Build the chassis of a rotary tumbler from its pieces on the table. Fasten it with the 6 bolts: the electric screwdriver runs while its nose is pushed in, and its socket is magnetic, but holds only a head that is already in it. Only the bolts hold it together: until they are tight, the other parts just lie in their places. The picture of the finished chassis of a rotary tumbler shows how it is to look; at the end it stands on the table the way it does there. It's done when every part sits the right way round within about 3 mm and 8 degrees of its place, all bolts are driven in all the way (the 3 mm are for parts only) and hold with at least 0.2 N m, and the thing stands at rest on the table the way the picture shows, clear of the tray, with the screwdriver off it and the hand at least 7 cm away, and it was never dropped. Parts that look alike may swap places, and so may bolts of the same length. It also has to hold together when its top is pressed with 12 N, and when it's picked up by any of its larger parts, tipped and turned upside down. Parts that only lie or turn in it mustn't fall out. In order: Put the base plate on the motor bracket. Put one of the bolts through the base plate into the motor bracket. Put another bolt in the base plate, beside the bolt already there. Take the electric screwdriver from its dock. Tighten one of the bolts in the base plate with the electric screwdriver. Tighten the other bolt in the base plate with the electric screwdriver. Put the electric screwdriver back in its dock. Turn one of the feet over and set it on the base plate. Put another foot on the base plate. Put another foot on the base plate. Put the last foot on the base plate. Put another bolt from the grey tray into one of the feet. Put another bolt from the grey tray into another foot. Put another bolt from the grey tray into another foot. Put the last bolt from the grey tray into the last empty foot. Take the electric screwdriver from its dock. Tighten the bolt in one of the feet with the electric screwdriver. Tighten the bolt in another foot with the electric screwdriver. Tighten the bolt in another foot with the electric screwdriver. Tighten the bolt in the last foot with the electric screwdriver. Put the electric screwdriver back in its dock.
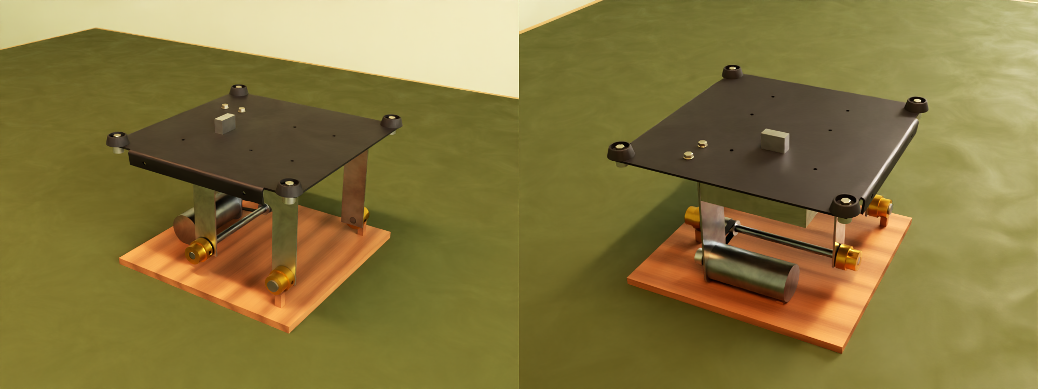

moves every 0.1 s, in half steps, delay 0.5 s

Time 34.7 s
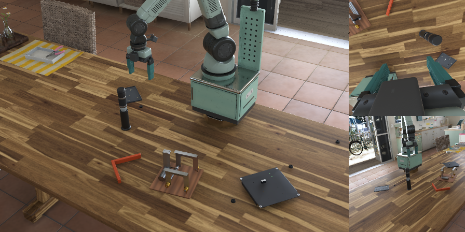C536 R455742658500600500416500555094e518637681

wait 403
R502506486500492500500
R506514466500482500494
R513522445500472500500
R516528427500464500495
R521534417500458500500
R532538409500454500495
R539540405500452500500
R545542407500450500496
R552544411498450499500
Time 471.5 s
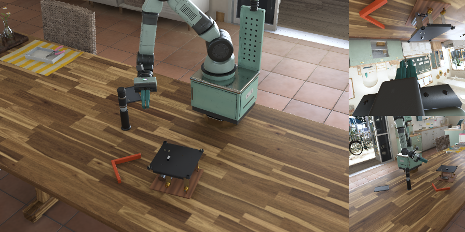C536 R461762624504546411600500505006e481656688

R549538471485480495500
R532532483490488497500
R517528491497494497500
R505518497
R500508500500500500500
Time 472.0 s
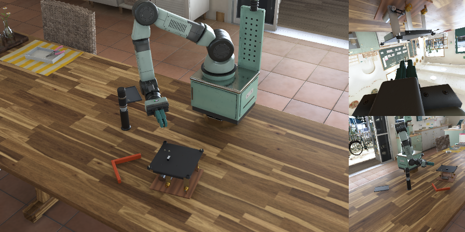C536 R481776609532524409594500533006e462680682

hold
hold
hold
hold
hold
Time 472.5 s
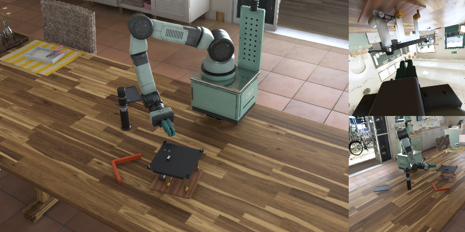C536 R487783605540518410591500541006e456693677

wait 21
R493500496
R484502491
R478504489
R476506489
R476506489
R480508492
R487510494
R494510498
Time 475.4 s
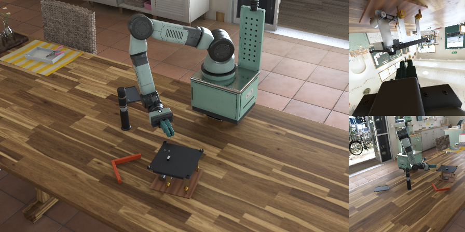C536 R485783605540518410591500541006e456694677

R500510500
R499508502
hold
hold
hold
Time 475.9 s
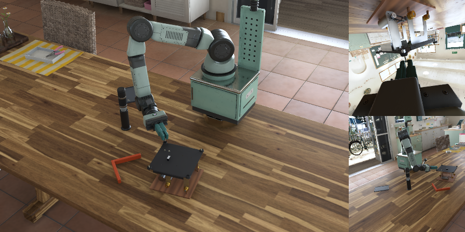C536 R480785602540518410591500541006e456696675

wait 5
R498500499
hold
hold
hold
R501502498
hold
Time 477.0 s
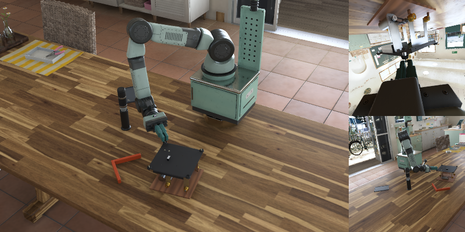C536 R480786602540517410591500541006e455697675

R500502500
R500502500
hold
hold
hold
hold
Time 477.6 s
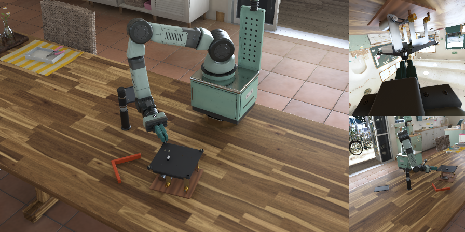C536 R479787602540518410591500541006e455697675

hold
hold
R500504500
hold
hold
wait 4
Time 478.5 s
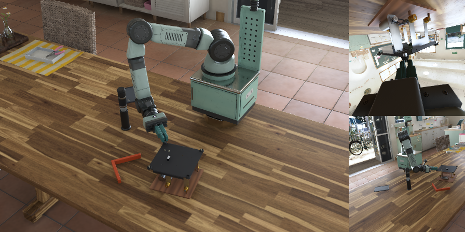C536 R479787602540518410591500541006e455698675

R500500500500500500514
R500500500500500500505
hold
hold
hold
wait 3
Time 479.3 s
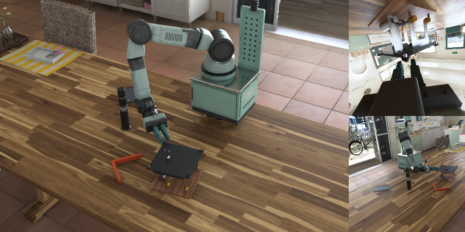C536 R479787602540518410591500541020e455698675

R499498502500500500504
R498484506
R495472509500500500511
R492474512
R494482513
R497490510
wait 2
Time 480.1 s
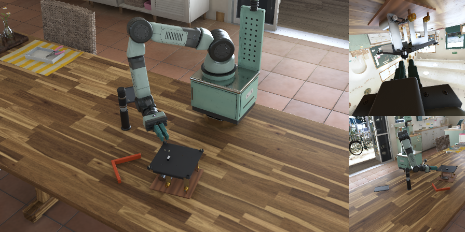C536 R479785603540518410591500541018e455697675

hold
hold
hold
hold
hold
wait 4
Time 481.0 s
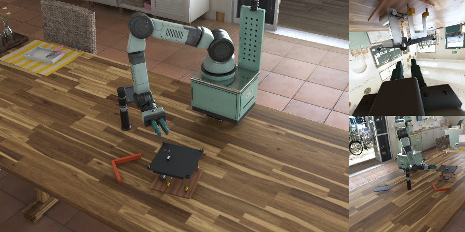C536 R478782605540518410591500541022e456692677

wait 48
R498494499504500501520
R498482501511498505500
R498476501520498510500
R498480501531498516500
R497484503540496519500
R495486503546496520500
R493486502549494523500
R489486503549492525500
R479488506546486527500
R467488511544480526500
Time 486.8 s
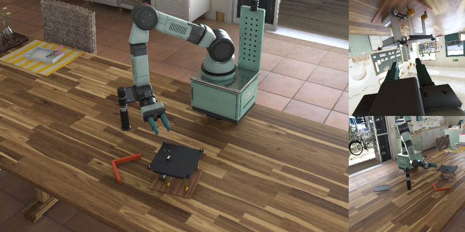C536 R477778605539533414591501542042e463679674

R452492515536472526500
R438496519530462524500
R429502526525454520500
R424506531518450516500
R420508536510448514500
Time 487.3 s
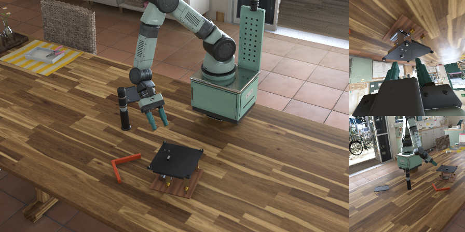C536 R475774606533574441587500549042e485658663

R421508541509448513500
R419510546507448512500
R420510549505448512500
R418510556504446514500
R419508561504446516500
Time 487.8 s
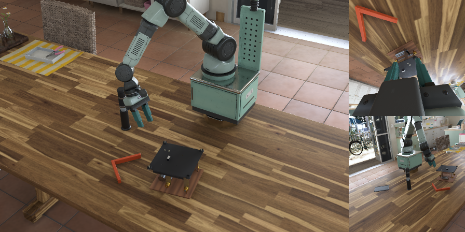C536 R458773612531592474564501577042e489660653

R421508566502446515500
R425506567500448515500
R427506574498448514500
R430506579498448514500
R435508583496448513500
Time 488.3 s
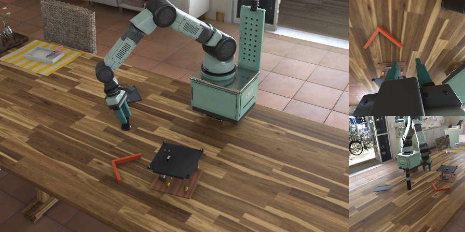C536 R436775625527596494519501598042e479669653

R440512586495446511500
R454516590495448509500
R463522600495446509500
R477526602496448507500
R488528601496448505500
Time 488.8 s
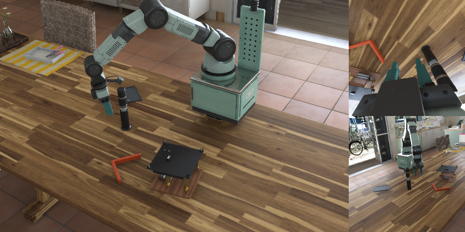C536 R416777645514599504470500595042e472673661

R501532599497448503500
R511532593498450501500
R521536596500450500500
R528536592500450500500
R536540595500450500500
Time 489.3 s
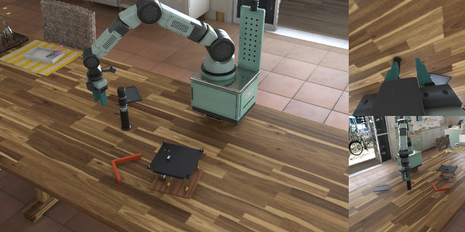C536 R404782670504600504428500569042e466674678

R538542589500450500500
R540544588500450500500
R545546585500450500500
R545542579500452500500
R542540569500454500500
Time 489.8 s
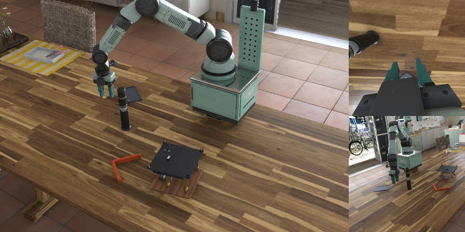C536 R408792697501600503404500528042e465675697

R536536555500462500500
R529532542502472501500
R523528528502482501500
R512524514500492500500
R505518506
